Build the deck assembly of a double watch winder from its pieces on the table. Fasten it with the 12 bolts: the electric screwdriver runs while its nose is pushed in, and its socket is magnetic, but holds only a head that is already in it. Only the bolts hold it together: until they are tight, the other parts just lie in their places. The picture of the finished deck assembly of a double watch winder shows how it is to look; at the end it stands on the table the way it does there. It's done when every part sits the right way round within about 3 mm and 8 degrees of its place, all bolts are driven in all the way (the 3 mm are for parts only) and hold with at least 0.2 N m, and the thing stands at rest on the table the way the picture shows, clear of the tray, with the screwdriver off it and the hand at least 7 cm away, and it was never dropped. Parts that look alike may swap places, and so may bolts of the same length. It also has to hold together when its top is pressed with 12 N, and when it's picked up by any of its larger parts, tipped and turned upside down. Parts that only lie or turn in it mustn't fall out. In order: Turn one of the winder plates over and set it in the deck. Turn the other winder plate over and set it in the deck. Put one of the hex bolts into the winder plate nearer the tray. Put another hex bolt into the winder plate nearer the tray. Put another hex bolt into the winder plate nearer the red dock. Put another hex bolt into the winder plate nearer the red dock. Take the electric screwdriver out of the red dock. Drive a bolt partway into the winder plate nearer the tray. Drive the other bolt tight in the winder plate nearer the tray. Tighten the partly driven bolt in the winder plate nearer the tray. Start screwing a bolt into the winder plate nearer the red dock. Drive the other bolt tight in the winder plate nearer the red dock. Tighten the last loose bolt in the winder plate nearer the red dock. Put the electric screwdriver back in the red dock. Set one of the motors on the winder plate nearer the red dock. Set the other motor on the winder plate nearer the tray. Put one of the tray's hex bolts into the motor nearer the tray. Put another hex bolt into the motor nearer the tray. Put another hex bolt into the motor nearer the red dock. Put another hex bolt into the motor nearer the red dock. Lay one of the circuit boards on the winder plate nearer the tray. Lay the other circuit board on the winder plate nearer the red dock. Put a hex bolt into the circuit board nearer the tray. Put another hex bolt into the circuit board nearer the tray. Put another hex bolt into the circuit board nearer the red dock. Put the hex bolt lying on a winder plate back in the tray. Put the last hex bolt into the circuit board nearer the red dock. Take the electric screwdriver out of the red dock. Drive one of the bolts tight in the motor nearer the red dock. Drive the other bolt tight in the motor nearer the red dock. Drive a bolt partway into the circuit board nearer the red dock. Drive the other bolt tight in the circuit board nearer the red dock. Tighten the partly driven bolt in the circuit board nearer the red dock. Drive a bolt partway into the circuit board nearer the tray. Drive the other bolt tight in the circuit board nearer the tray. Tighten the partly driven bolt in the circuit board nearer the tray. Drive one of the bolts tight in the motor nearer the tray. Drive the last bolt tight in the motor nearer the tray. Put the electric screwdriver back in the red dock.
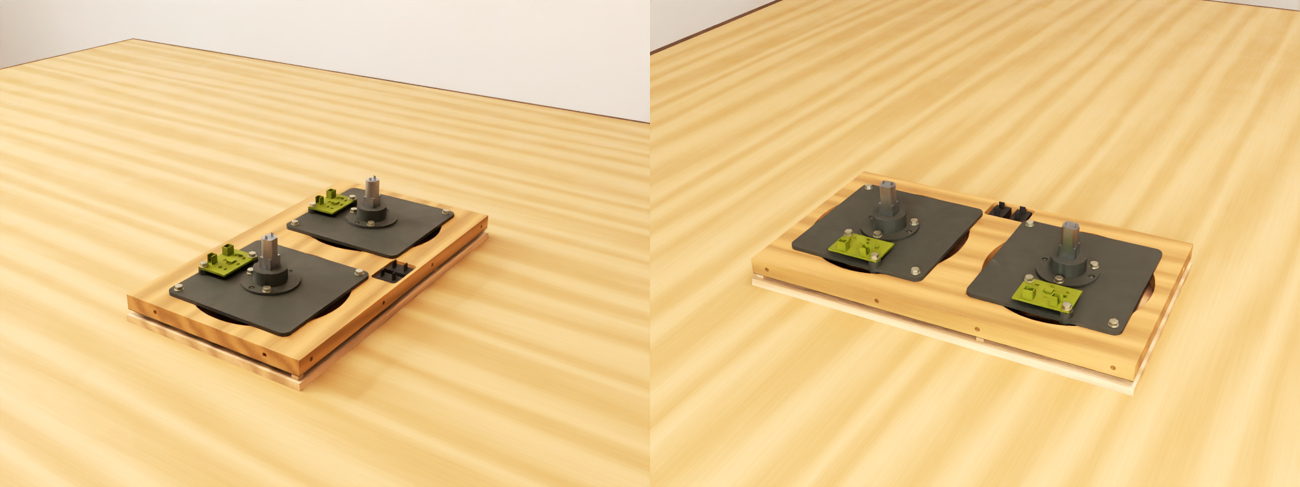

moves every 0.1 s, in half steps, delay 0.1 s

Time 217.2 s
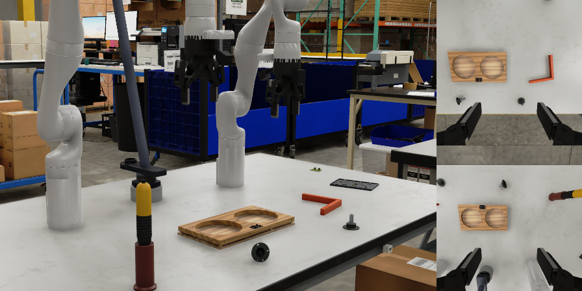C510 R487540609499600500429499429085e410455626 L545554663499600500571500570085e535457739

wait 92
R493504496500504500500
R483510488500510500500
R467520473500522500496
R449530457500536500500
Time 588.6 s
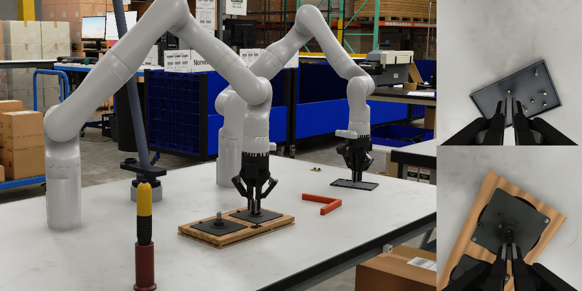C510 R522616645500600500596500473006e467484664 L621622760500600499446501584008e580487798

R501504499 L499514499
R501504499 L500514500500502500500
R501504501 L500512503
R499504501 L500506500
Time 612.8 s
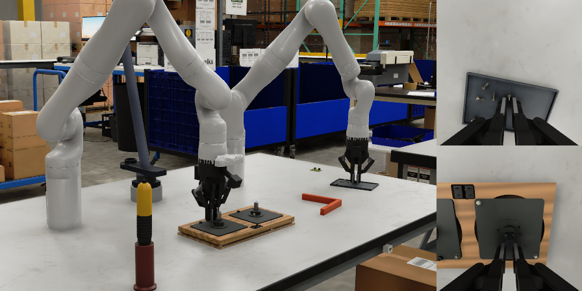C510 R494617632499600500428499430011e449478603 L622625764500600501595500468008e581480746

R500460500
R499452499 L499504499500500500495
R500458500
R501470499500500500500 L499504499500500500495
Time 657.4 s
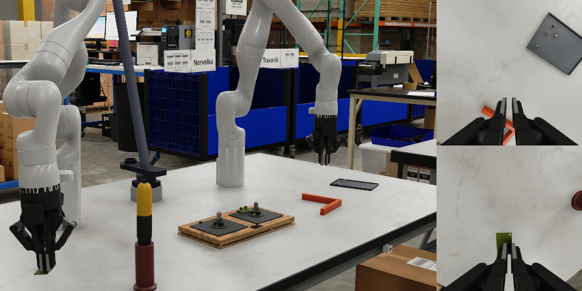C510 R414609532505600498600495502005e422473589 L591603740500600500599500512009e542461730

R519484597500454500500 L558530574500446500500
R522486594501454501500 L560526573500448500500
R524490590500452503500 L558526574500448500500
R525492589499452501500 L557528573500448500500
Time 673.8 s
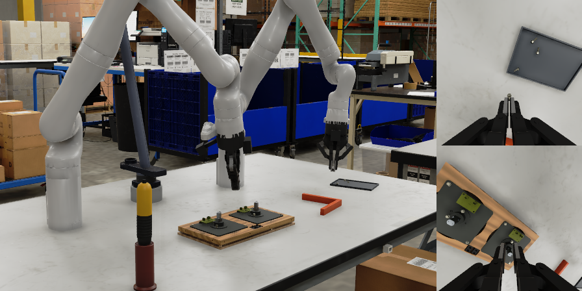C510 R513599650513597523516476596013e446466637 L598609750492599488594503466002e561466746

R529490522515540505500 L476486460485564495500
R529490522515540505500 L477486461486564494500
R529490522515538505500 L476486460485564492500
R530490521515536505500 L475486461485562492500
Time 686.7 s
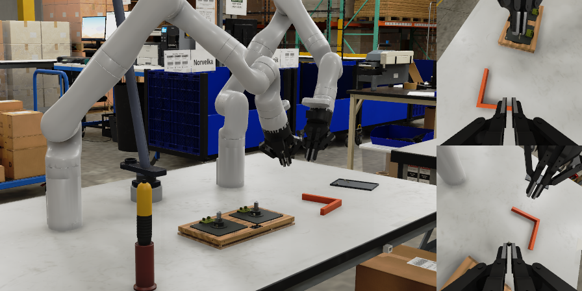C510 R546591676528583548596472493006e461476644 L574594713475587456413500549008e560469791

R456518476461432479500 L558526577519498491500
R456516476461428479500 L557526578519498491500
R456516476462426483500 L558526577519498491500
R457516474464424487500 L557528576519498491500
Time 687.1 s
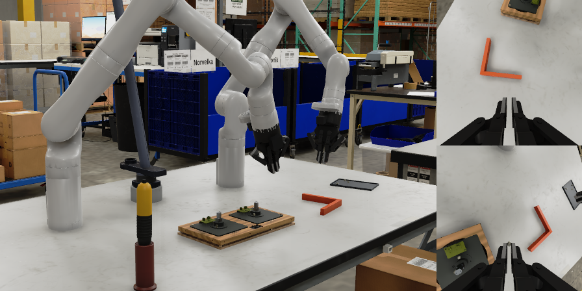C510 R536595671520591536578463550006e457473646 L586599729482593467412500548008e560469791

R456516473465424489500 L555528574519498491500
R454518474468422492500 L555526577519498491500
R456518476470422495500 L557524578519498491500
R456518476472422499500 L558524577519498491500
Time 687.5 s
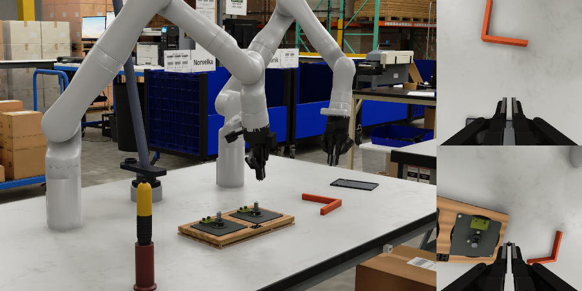C510 R527598665511597521533476591006e455472647 L599605746488597479411499546008e563470791

R456518476473420500500 L557526578520498489500
R456520476474422505500 L558528580519498488500
R460522477479432506500e504502516 L557530576517498489500
R472524485486452505500 L546532567516498491500
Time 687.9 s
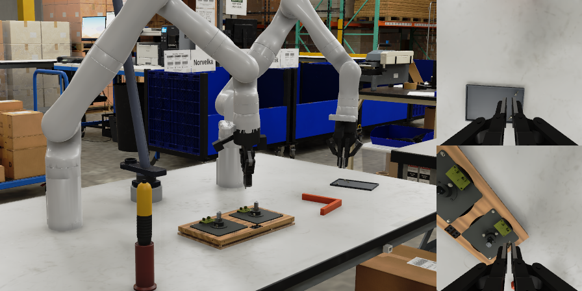C510 R517603659501600505471496595006e455472649 L612611765496600493410500544008e567473791

R486522491491472503500 L535536549513498493500
R494516497 L519540529
R499508501 L508538509503500497500
R500504500 L501526501
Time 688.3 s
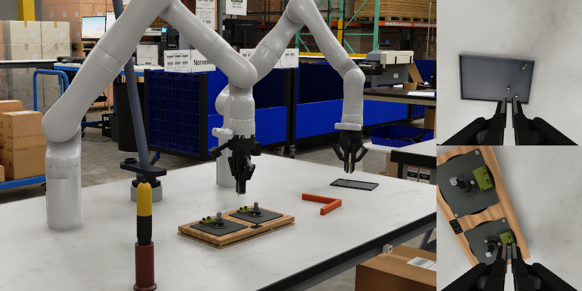C510 R515606658500600501459499591006e457473650 L617618773499600499410500543008e573477790

L499512499
L499504499501500499500
hold
hold
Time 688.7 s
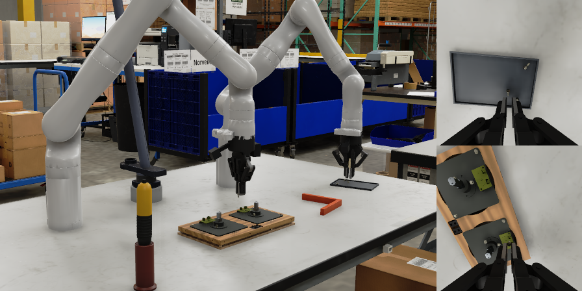C510 R515606658499600501459499591006e457473650 L617621773500600499410500544008e574478789

hold
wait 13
R503502500 L499502499500502500500
R507504502 L499504496500504500500
R518506505 L499506490500506500492
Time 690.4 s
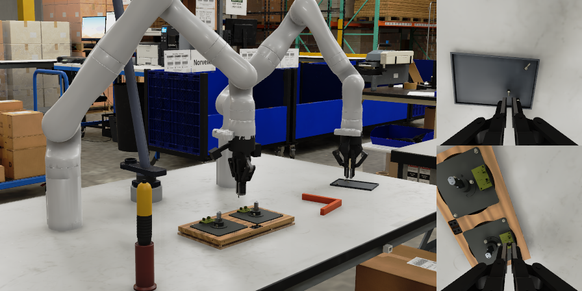C510 R516607658499600501459499591006e457474650 L617621772500600500411500545008e574478789

R532506508 L499508487500508500500
R539510510 L499510487500506500500
R538516508 L499510493500504500500
R528520507 L497506491
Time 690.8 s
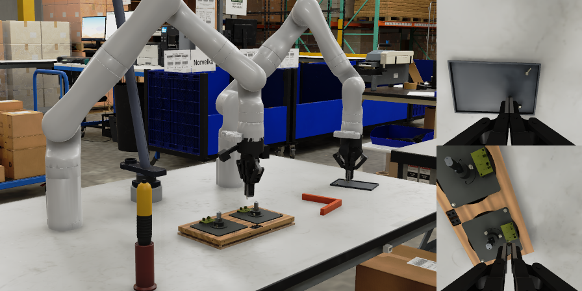C510 R523609660499600501459499591006e463478651 L617623770500600500413500549000e576479788

R517524503 L493504490
R510524502 L489506483
R503520500 L486506483
R501512499 L486506483
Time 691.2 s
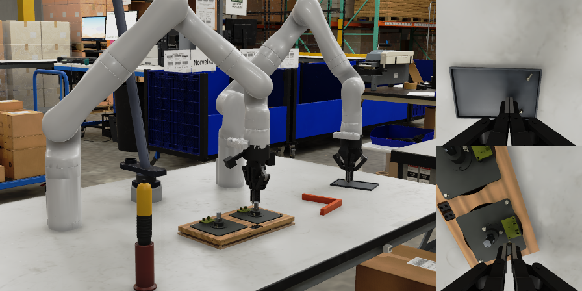C510 R526614660499600501459499591006e467482652 L616623767500600500413501549000e576478786

R499508499 L491504487
R500504500 L493502490
R500504500 L496498496
R500506500 L498494504500500500514
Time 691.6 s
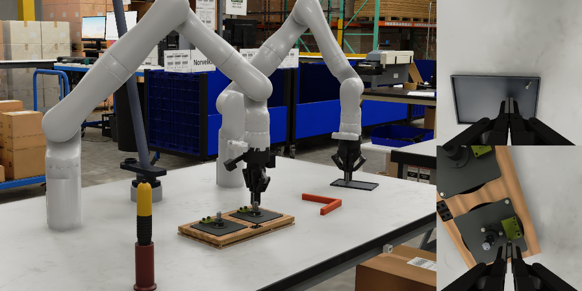C510 R526615660499600501459499591006e467482652 L614623765500600500413500549000e576477785

R500504500 L504490513500500500507
R500502500 L506490519500500500509
R500502500 L506494519
L505496514
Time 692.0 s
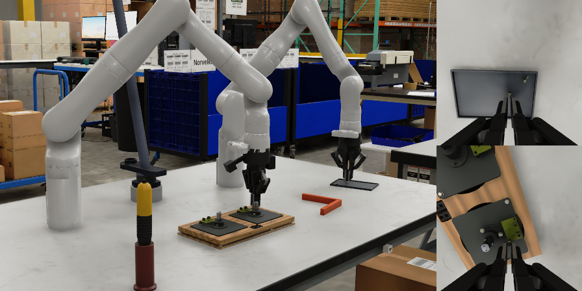C510 R526616660499600501459499591006e468482652 L615621768500600500413500549009e574477787

R500504500
L501500501
hold
hold
hold
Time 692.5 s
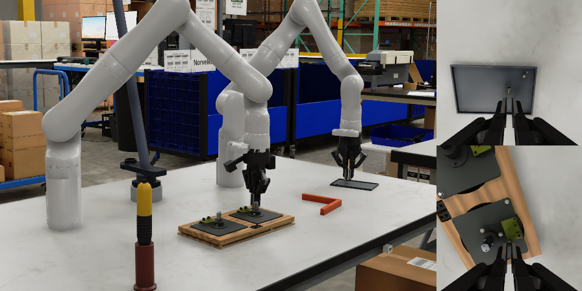C510 R526616660499600501459499591006e468483652 L616621769500600500413500549008e574477788

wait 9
R500502500 L500504497500502500500
R500498500 L500508497500506500500
R499498501 L499512496500508500500
R499496501 L499512496500508500500
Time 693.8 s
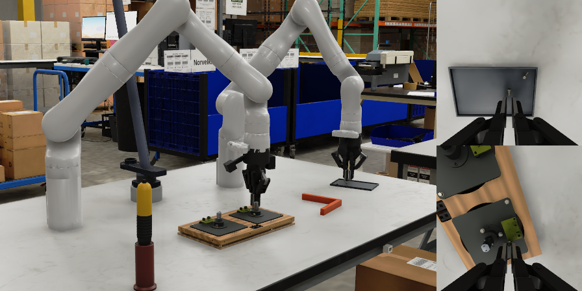C510 R525616660499600501459499591006e467482652 L616623769500600500415500552008e575478788

L497512497
R500500500 L499512499500502500500
L500508500
R500504500 L500506500
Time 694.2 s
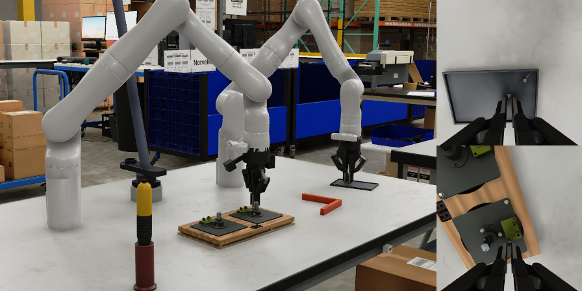C510 R525615660499600501459499591006e467482652 L615625768500600500416500554008e577479787

hold
R500504500
hold
R500504500
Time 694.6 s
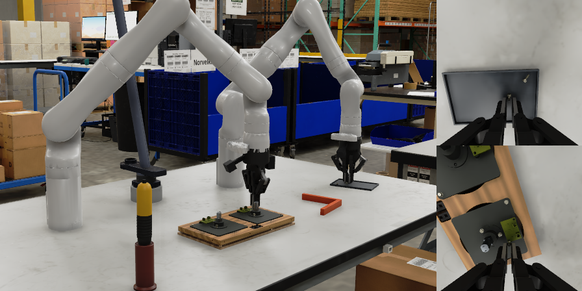C510 R525616660500600501459499591006e467482652 L615625768500600500416500554008e577479787

R499506501
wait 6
R499502501
R499498501
R500496500
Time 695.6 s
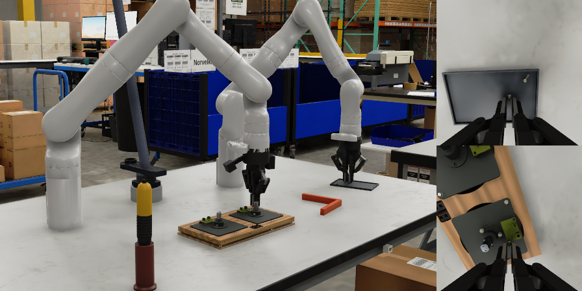C510 R525616661499600501459499591006e467482652 L615625768500600500416500554008e577479787

R503496500
hold
hold
R500504500
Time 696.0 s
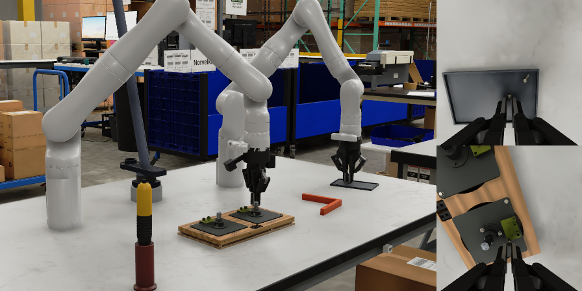C510 R526615661500600501459499591006e467482652 L615625768500600500416500554008e577479787

hold
hold
R501500499 L501504501500500500495
R499502499
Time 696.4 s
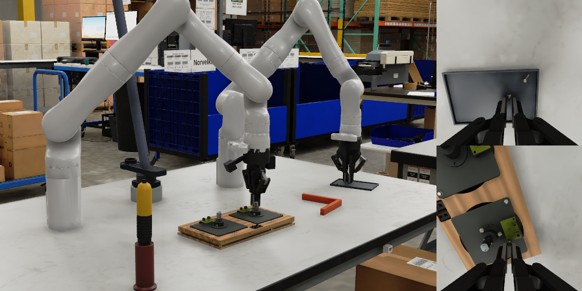C510 R526616661499600501459499591006e468483652 L615625768500600500416500554008e577479787

hold
R499502499 L500504500500500500495
R500502500
hold
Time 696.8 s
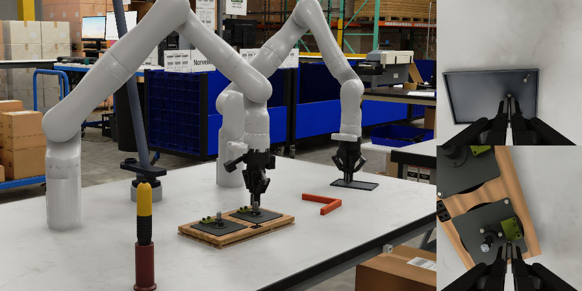C510 R526616660499600501459499591006e468482652 L615625768500600500416500554002e577479788

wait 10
R500500500
R500496500
R500488500
R500478500
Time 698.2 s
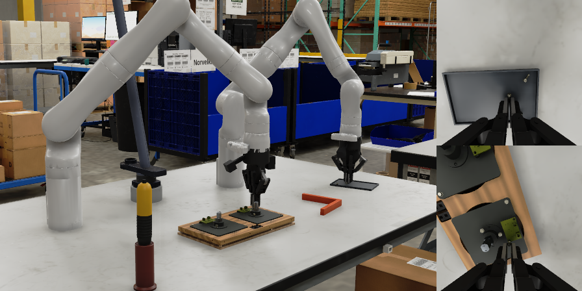C510 R525615660499600501459499591006e467482652 L615625768500600500416500554002e577479788

R497474500
R490476498
R482478495
R472480491
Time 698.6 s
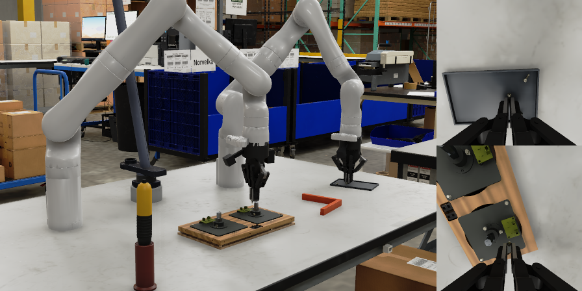C510 R524610660500600501459499591006e463478651 L615625768500600500416500554002e577479788

R465484489
R465486492
R472490493
R482492495
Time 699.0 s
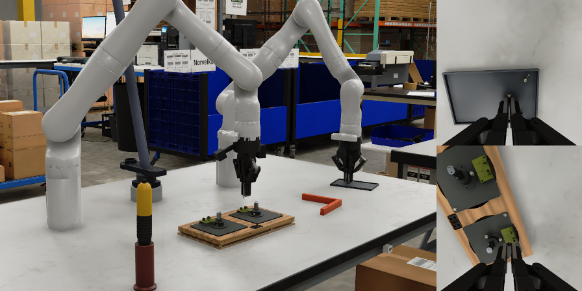C510 R517607658500600501459499591006e458474650 L615625768500600500416500554002e577479788

R489496497
hold
hold
hold
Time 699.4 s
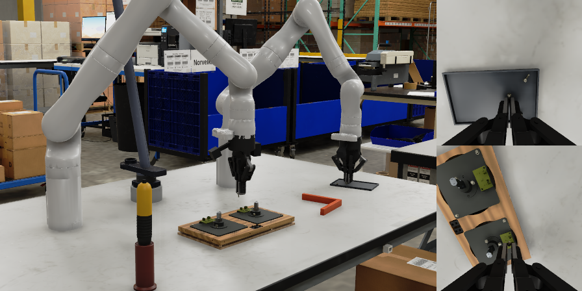C510 R515606658500600501459499591006e457473649 L616625768500600500416500554002e577479788

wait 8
R507502502
R514504503
R524508508
R534510510
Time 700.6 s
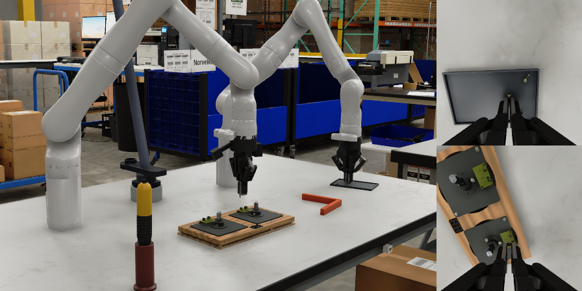C510 R517607658499600501459499591006e459475650 L616625768500600500416500554002e577479788

R538514508
R534518507
R522522506
R511524503
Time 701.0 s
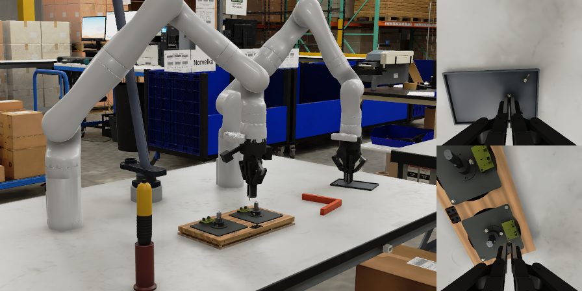C510 R524610660499600501459499591006e465480651 L616625768500600500416500554002e577479788

R504522502
R500516500
R500510500
R500508500
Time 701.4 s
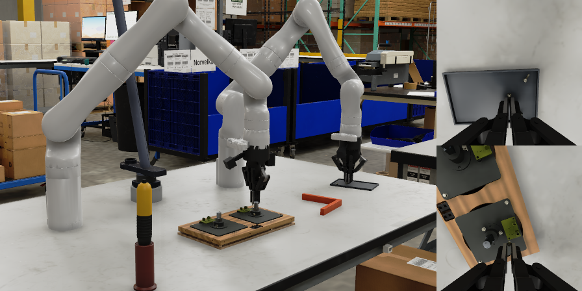C510 R525614660499600501459499591006e467482651 L616625768500600500416500554002e577479788

R500506500
R500506500
R500504500
R500502500
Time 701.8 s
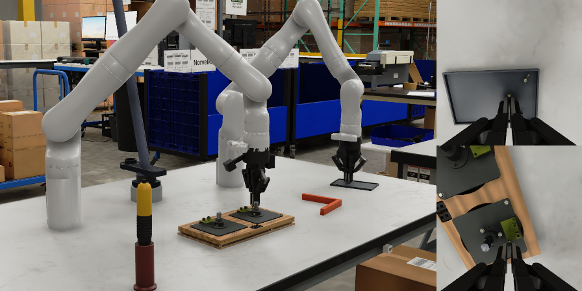C510 R525615660499600501459499591006e467482651 L616625768500600500416500554002e577479788

R501502499
hold
R501504499
R500504500
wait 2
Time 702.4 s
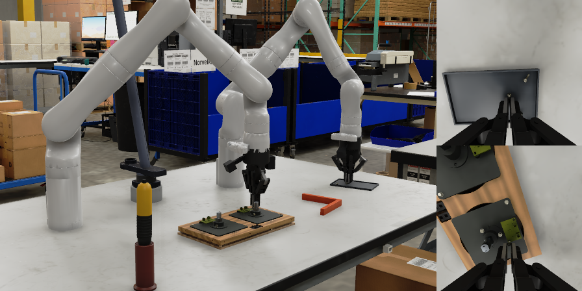C510 R525616660499600501459499591006e468482651 L616625768500600500416500554002e577479788

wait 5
R500502500
R499498501
R500498500
R501496501
hold
R501498501
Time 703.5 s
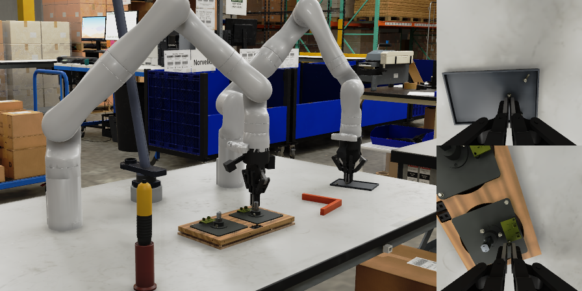C510 R526615660500600501459499591006e467482651 L616625768500600500416500554002e577479788

R501502501
hold
R500504500
R499504499
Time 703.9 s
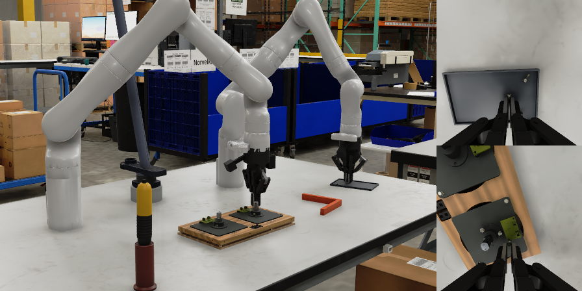C510 R526616661499600501459499591006e468483651 L616625768500600500416500554002e577479788

R499504499
R499504499
hold
hold
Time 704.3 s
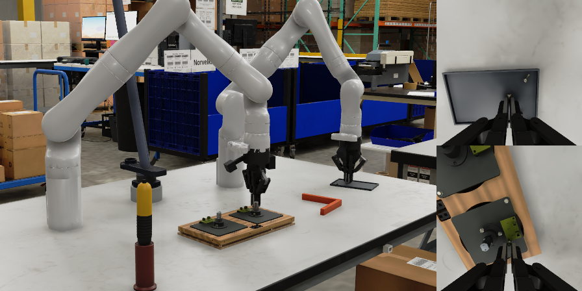C510 R526616661500600501459499591006e468483651 L616625768500600500416500554002e577479788

hold
hold
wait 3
R499502499
R499498499
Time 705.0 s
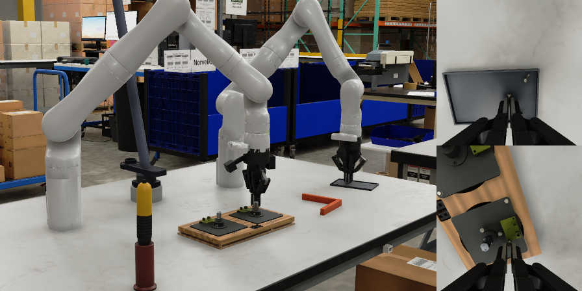C510 R526616661500600501459499591006e468483651 L616625768500600500416500554002e577479788

R497496500
R497496500
hold
hold
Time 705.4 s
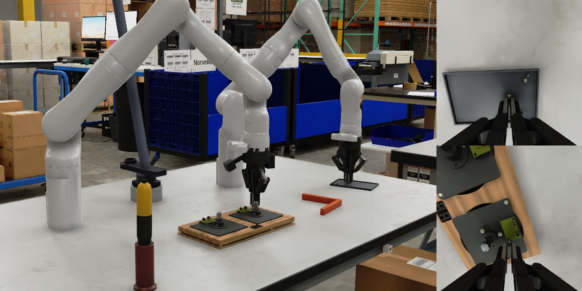C510 R525615660499600501459499591006e467482651 L616625768500600500416500554002e577479788

R500502500
hold
R499504499
hold
R500504500
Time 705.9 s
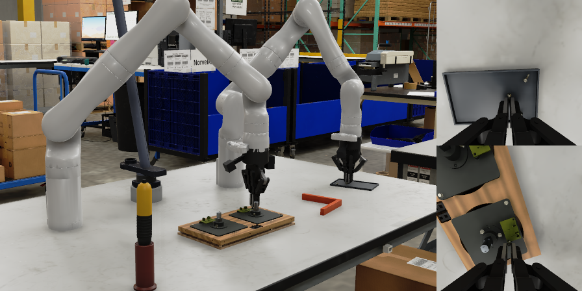C510 R525616660499600501459499591006e467482651 L616625768500600500416500554002e577479788

R500504500
hold
hold
hold
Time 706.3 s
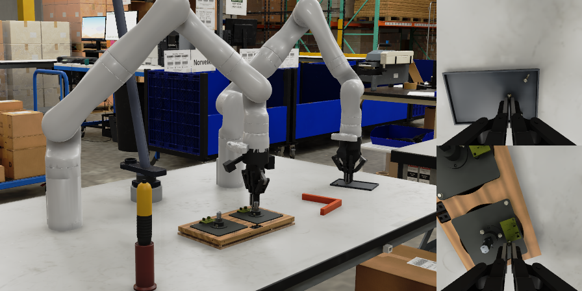C510 R525616660499600501459499591006e467482651 L616625768500600500416500554002e577479788

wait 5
R501502499
R501498499
R501492499
R503482500
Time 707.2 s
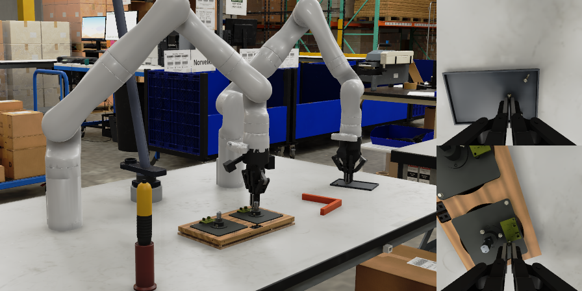C510 R525616660499600501459499591006e467482651 L616625768500600500416500554002e577479788

R500474500
R492474500
R482476495
R473480492
